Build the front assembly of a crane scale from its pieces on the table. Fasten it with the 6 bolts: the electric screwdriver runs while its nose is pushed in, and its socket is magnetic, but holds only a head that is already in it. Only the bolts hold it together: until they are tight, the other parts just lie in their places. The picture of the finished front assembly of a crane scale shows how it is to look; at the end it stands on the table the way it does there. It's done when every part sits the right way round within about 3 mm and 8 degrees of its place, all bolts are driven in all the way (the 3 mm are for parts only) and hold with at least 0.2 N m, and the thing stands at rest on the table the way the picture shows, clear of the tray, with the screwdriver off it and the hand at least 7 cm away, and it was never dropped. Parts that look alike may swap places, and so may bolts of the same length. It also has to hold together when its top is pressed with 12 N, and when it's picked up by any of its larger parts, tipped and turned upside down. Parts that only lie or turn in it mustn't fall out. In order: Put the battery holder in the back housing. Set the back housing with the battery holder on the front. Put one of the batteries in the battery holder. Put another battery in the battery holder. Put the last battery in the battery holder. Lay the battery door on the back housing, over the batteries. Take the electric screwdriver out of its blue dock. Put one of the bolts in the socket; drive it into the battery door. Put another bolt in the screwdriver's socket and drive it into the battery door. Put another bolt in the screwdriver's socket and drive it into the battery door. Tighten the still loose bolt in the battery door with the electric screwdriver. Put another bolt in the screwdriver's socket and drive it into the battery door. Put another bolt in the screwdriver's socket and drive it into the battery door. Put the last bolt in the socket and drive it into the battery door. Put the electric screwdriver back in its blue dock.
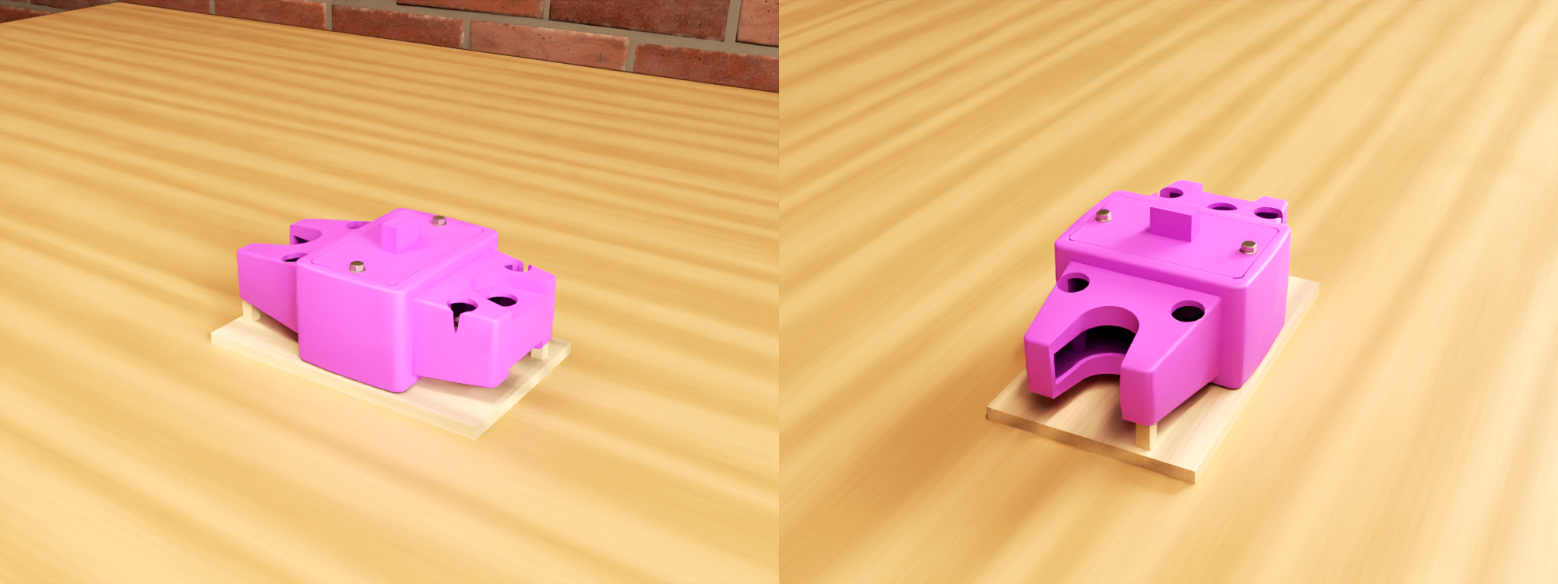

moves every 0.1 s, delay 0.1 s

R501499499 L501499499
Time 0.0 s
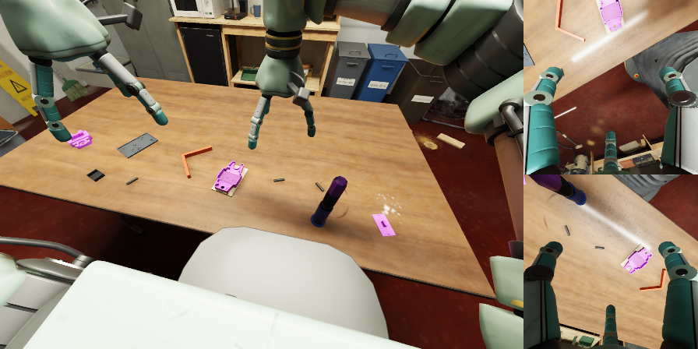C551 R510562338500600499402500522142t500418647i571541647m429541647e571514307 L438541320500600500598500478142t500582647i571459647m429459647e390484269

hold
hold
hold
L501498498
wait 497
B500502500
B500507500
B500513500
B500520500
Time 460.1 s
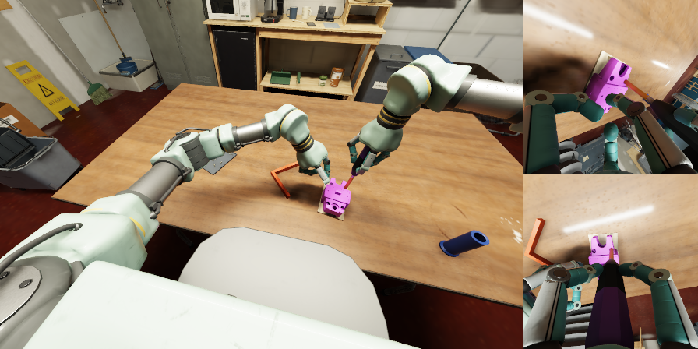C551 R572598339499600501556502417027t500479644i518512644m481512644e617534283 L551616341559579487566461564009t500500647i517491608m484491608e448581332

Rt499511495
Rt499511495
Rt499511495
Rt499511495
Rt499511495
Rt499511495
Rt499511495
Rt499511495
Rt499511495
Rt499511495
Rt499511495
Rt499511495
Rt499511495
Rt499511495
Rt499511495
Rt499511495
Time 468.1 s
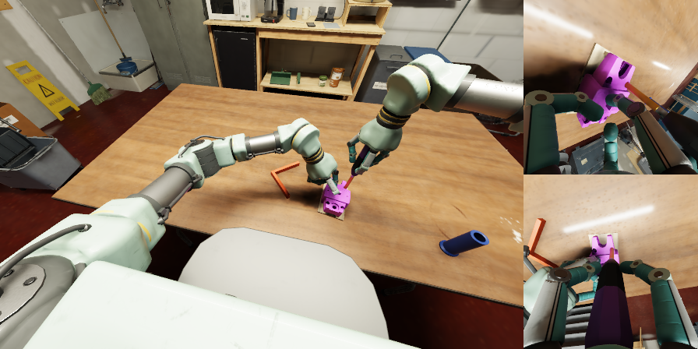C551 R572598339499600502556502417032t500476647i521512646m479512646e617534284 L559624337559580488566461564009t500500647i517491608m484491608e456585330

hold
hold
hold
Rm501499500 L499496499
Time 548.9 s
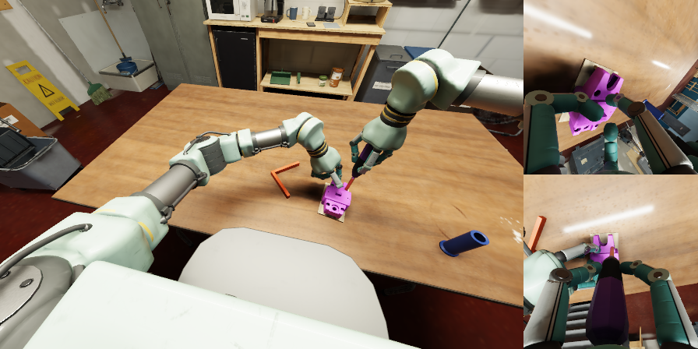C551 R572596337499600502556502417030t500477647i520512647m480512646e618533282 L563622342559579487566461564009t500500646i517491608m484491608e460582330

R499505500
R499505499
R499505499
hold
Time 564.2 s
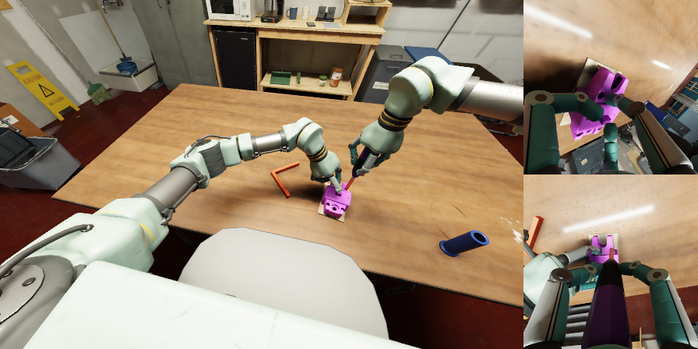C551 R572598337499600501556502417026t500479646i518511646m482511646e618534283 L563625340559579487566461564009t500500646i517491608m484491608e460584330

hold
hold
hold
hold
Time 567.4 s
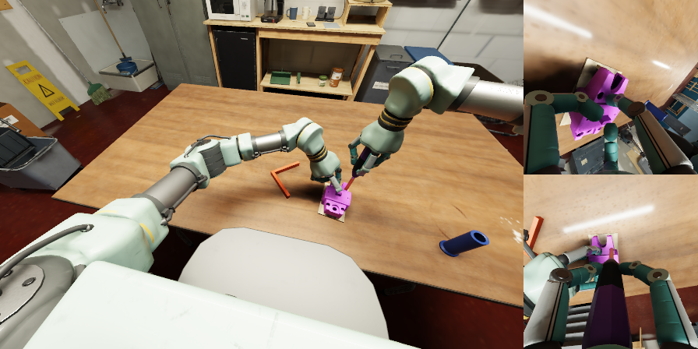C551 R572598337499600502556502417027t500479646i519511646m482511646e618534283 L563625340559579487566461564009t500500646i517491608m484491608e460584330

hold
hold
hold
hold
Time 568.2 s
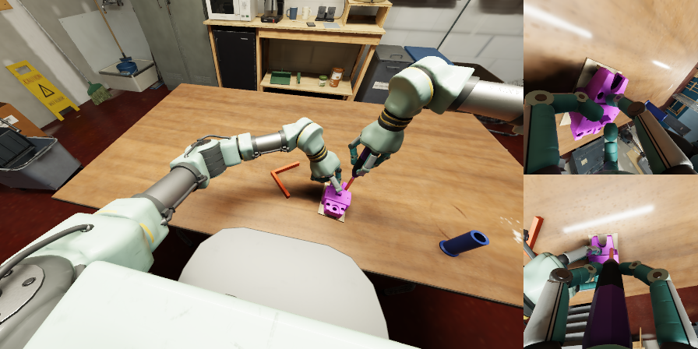C551 R572598337499600501556502417026t500479646i518511646m482511646e618534283 L563625340559579487566461564009t500500646i517491608m484491608e460584330

hold
hold
hold
hold
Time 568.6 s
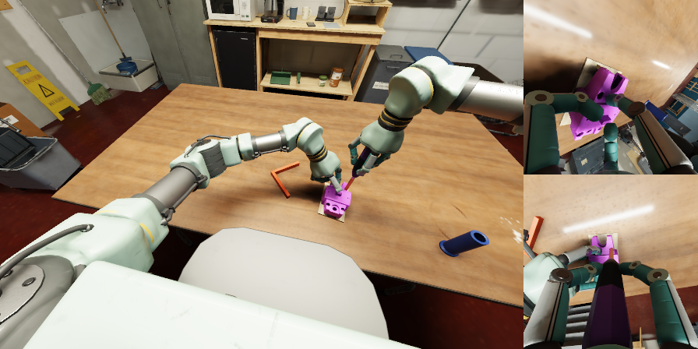C551 R572598337499600501556502417026t500479646i518511646m482511646e618534283 L563625340559579487566461564009t500500646i517491608m484491608e460584330

L499500499
L499501499
Rt500501500m501499500
Ri500499500m500499500
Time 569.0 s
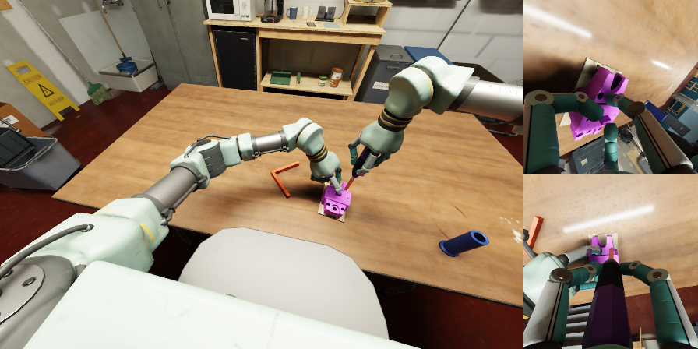C551 R572598337499600502556502417026t500479646i518511646m482511646e618534283 L563625340559579487566461564009t500500646i517491608m484491608e460584330

Rt500501500i500499500
hold
hold
hold
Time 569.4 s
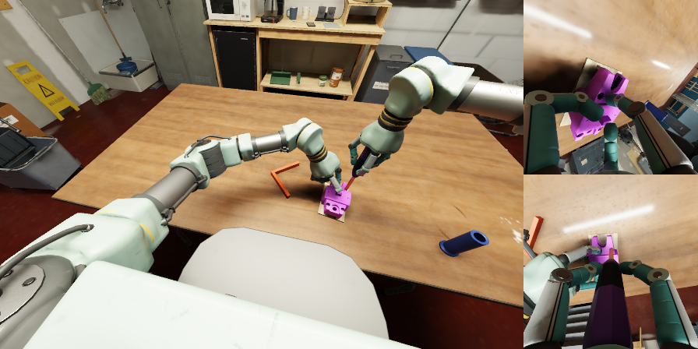C551 R572598337499600502556502417028t500478647i519511646m481511646e618534283 L563625340559579487566461564009t500500646i517491608m484491608e460584330

hold
Ri498499500
hold
hold
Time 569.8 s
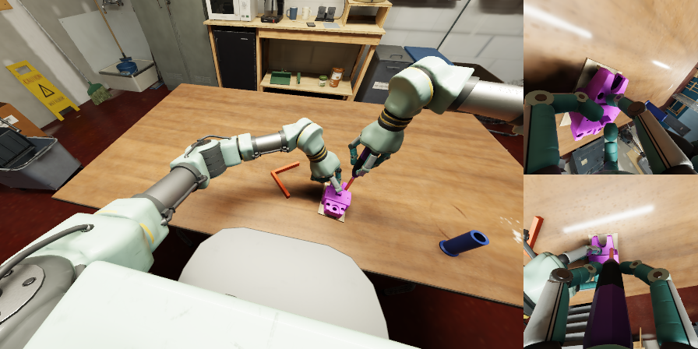C551 R572598337499600502556502417028t500478647i520511646m481511646e618534283 L563625340559579487566461564009t500500646i517491608m484491608e460584330

hold
hold
hold
hold
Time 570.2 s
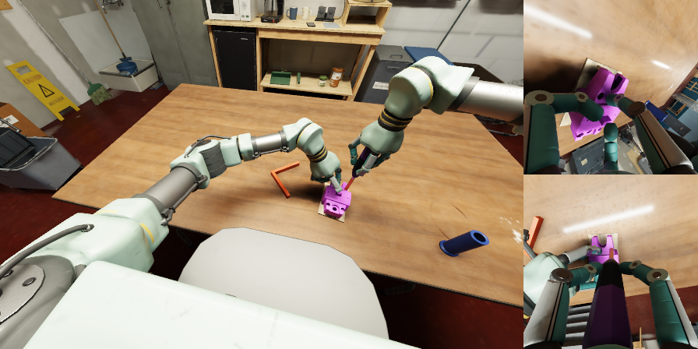C551 R572598337499600502556502417028t500478647i519511647m481511646e618534283 L563625340559579487566461564009t500500646i517491608m484491608e460584330

hold
hold
hold
hold
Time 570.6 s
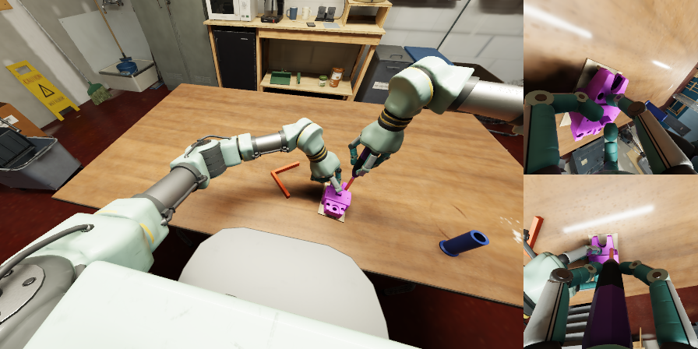C551 R572598337499600502556502417028t500478647i519511647m481511646e618534283 L563625340559579487566461564009t500500647i517491608m484491608e460584330

hold
hold
hold
hold
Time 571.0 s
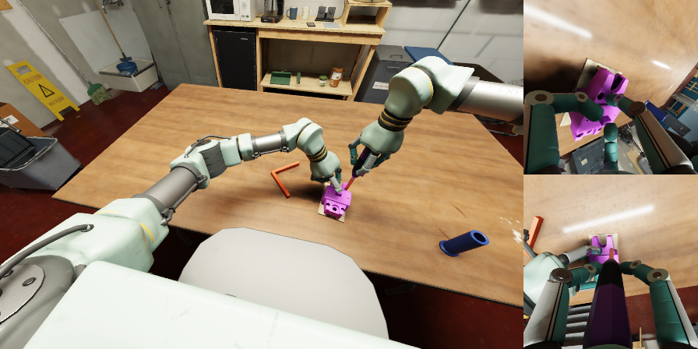C551 R572598337499600502556502417028t500478647i519511647m481511646e618534283 L563625340559579487566461564009t500500647i517491608m484491608e460584330

hold
hold
hold
hold
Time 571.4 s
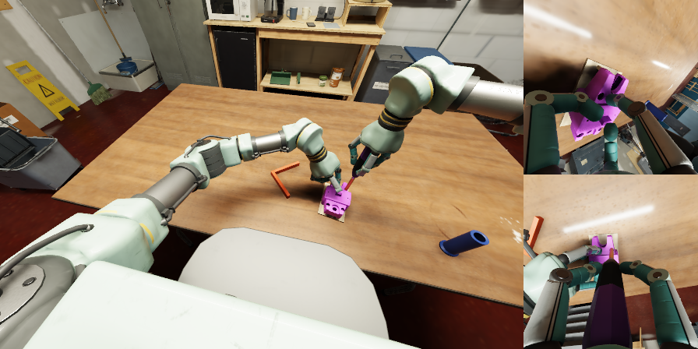C551 R572598337499600502556502417029t500478647i519511647m480511646e618534283 L563625340559579487566461564009t500500647i517491608m484491608e460584330

hold
hold
hold
hold
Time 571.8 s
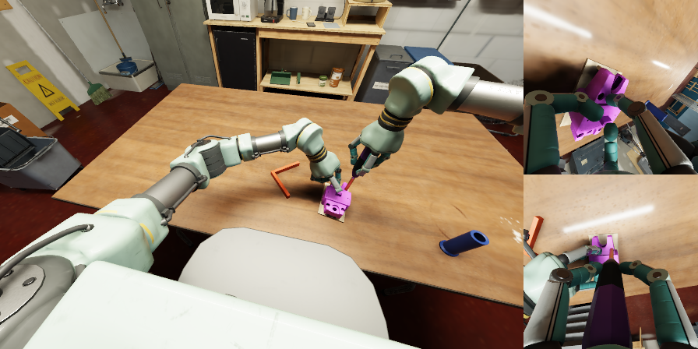C551 R572598337499600501556502417029t500478647i519511647m481511646e618534283 L563625340559579487566461564009t500500647i517491608m484491608e460584330

hold
hold
hold
hold
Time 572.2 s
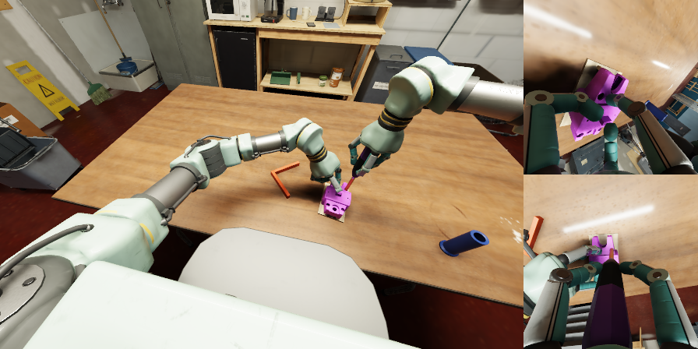C551 R572598337499600502556502417029t500478647i519512647m480511646e618534283 L563625340559579487566461564009t500500647i517491608m484491608e460584330

hold
hold
hold
hold
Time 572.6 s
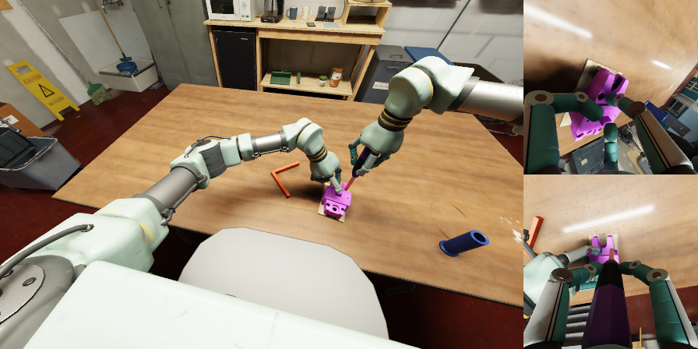C551 R572598337499600502556502417028t500478647i519511647m481511646e618534283 L563625340559579487566461564009t500500647i517491608m484491608e460584330

hold
hold
hold
hold
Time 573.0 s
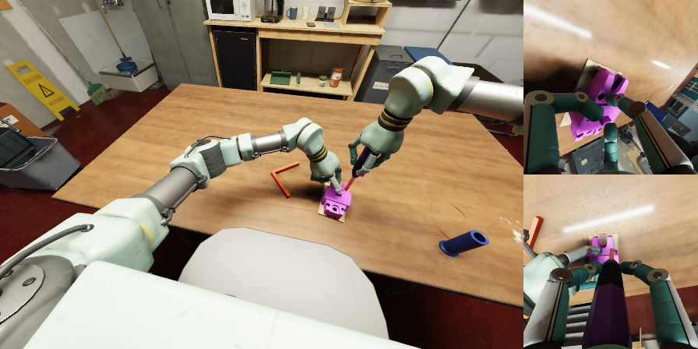C551 R572598337499600502556502417031t500477647i520512647m480512647e618534283 L563625340559579487566461564009t500500647i517491608m484491608e460584330

hold
hold
hold
hold
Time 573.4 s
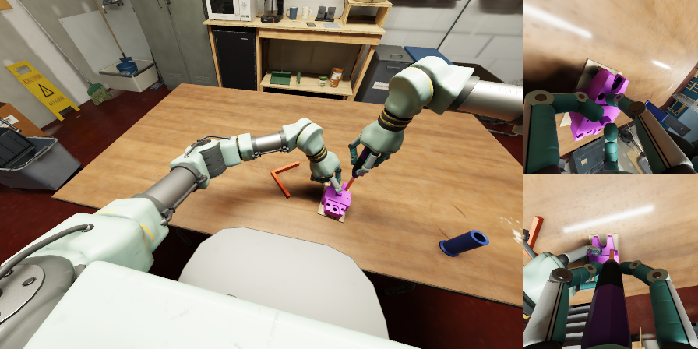C551 R572598337499600502556502417030t500477647i520512647m480512647e618534283 L563625340559579487566461564009t500500647i517491608m484491608e460584330

hold
hold
hold
Rm503498499
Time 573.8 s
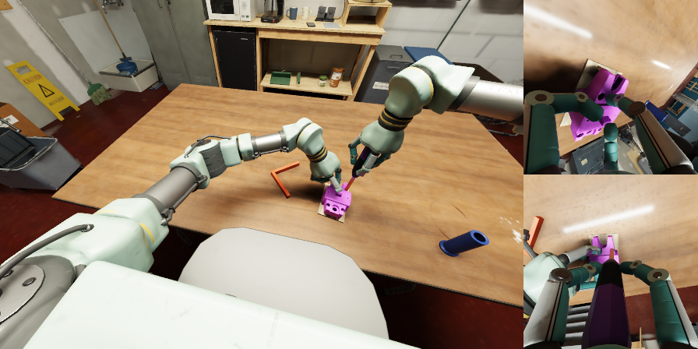C551 R572598337499600502556502417030t500478647i520512647m480511647e618534283 L563625340559579487566461564009t500500647i517491608m484491608e460584330

hold
hold
hold
hold
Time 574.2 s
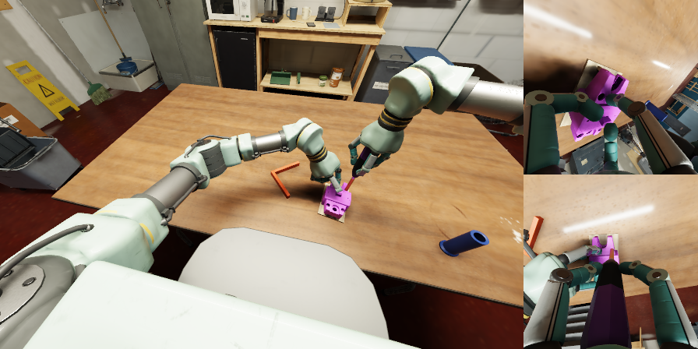C551 R572598337499600502556502417028t500478647i519511647m481511646e618534283 L563625340559579487566461564009t500500647i517491608m484491608e460584330

hold
hold
hold
hold
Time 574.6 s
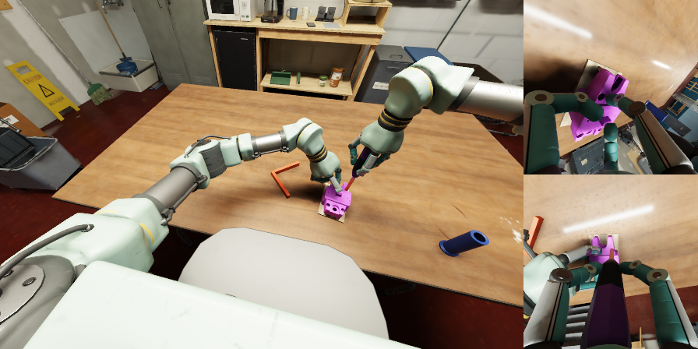C551 R572598337499600502556502417028t500478647i519511647m481511646e618534283 L563625340559580487566461564009t500500647i517491608m484491608e460584330

hold
hold
hold
hold
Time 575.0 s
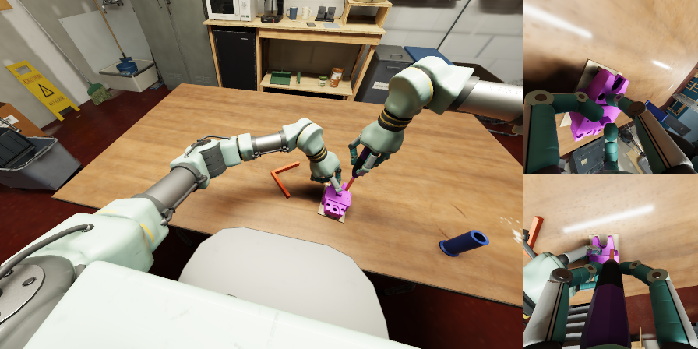C551 R572598337499600501556502417027t500478647i519511647m482511646e618534283 L563625340559579487566461564009t500500647i517491608m484491608e460584330

hold
hold
hold
hold
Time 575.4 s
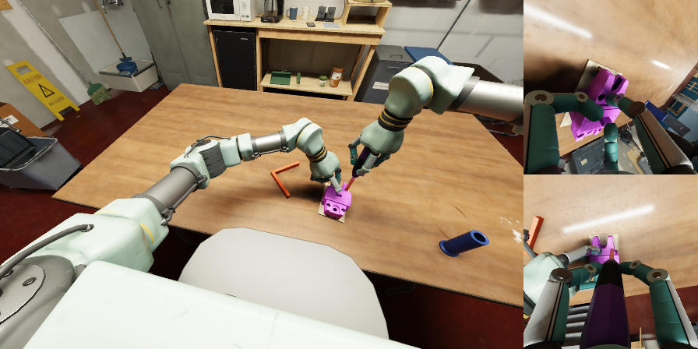C551 R572598337499600502556502417029t500478647i519512647m481511646e618534283 L563625340560579487566461564009t500500647i517491608m484491608e460584330

hold
hold
hold
hold
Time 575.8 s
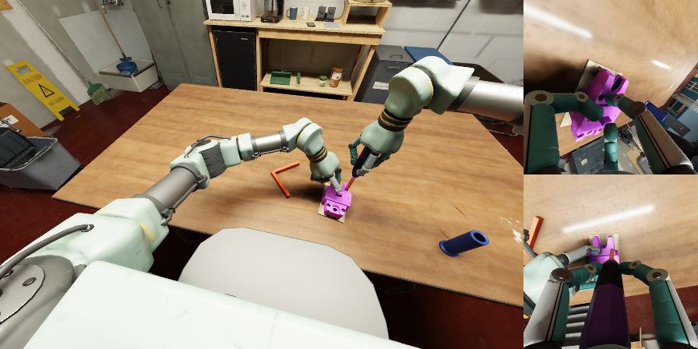C551 R572598337499600502556502417029t500477647i520512647m481512646e618534283 L563625340559579487566461564009t500500647i517491608m484491608e460584330

hold
hold
hold
hold
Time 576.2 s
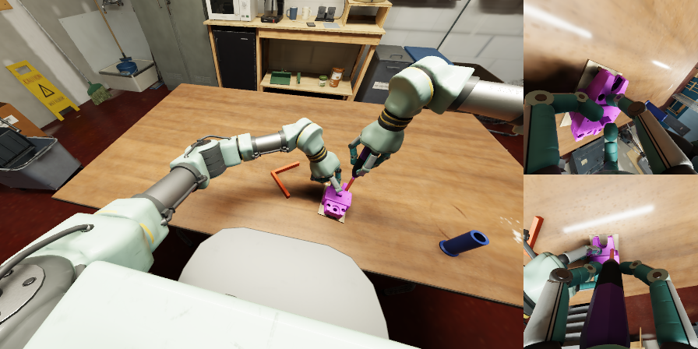C551 R572598337499600501556502417028t500478647i519511647m481511646e618534283 L563625340559579487566461564009t500500647i517491608m484491608e460584330

hold
hold
hold
hold
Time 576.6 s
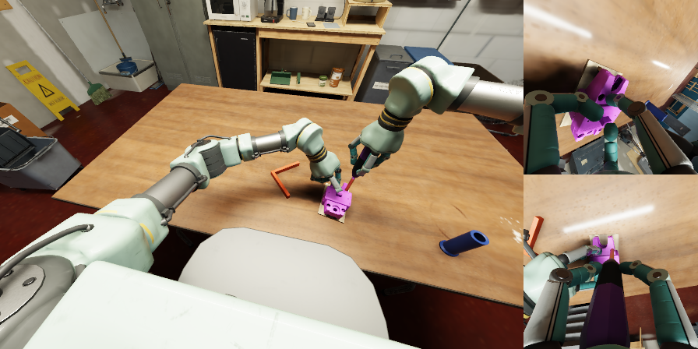C551 R572598337499600502556502417029t500477647i520512647m481512646e618534283 L563625340559579487566461564009t500500647i517491608m484491608e460584330

hold
hold
hold
hold
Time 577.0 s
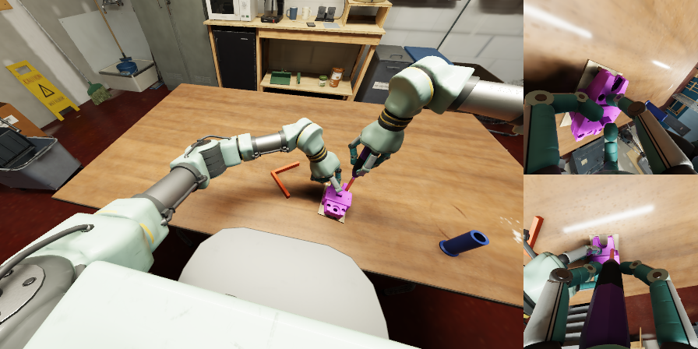C551 R572598337499600501556502417028t500478647i519511647m481511646e618534283 L563625340559579487566461564009t500500647i517491608m484491608e460584330

hold
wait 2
L500502499
L500504499
hold
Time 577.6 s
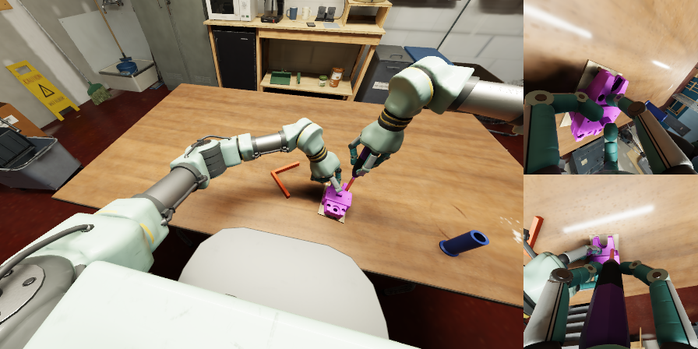C551 R572598337499600502556502417028t500478647i519511647m481511646e618534283 L563626340560579487566460564009t500500646i517491608m484491608e460584330

L499504499
hold
Lt500501501
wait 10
Lt500501502
hold
hold
Lt500502501
hold
hold
Lt500502501
hold
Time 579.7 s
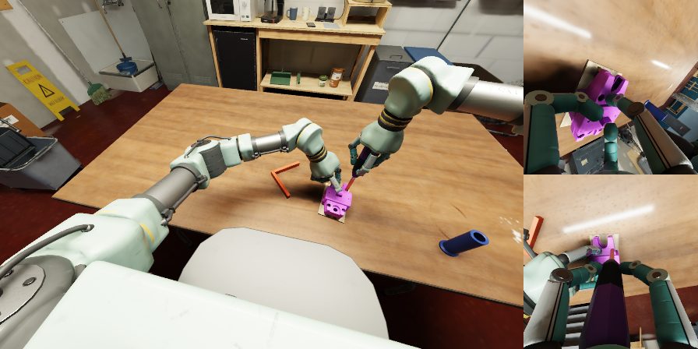C551 R576597338499600502555502417028t500478647i519511647m482511646e622533283 L567624341560579487566460563009t500500647i517491608m484491608e464583330

hold
Lt500502501
hold
hold
Lt500502501
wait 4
Lt500501501
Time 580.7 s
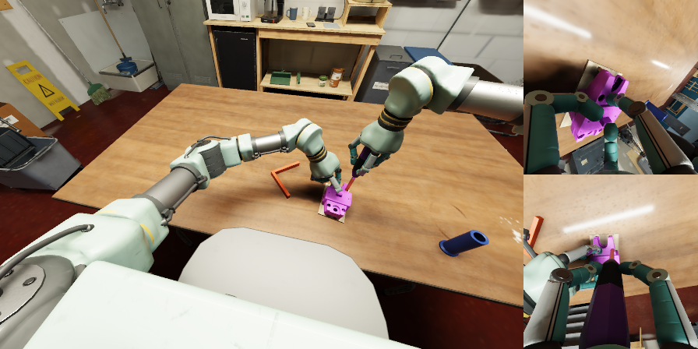C551 R572598338499600502556502417027t500478647i519511647m482511646e618534283 L563626341560579487566460564009t500501647i517491608m484491608e460585330

hold
hold
hold
hold
Lt500500501
hold
hold
hold
hold
Lt500501500
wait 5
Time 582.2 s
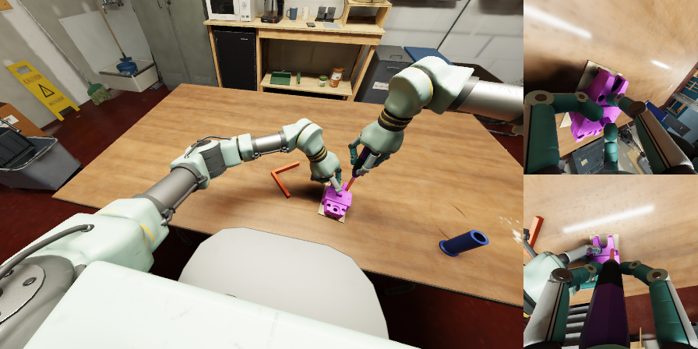C551 R572598338499600502556502417029t500478647i519512647m481511646e618534283 L563626341560579487566460564009t500501647i517491608m484491608e460585330

Lt500499500
hold
hold
hold
Lt500498500
hold
hold
L499504498
hold
Lt500498499
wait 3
